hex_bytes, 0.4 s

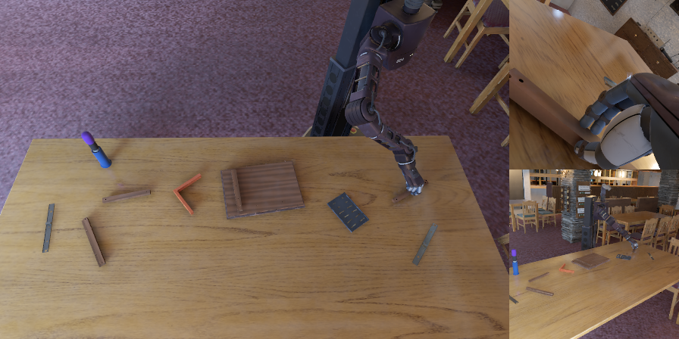R 676 1158 621, 10 98 -18, 48 -21 -85, 13, tips 12 25 104, 20 50 105, 6 52 105, -8 35 51, -18 34 46. Base. Camera 1180, 1 85 52, 100 -2 0

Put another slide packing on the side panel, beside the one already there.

7FE8437F4B548097FCFF7800800800800800800800800800800800800800800800800800800
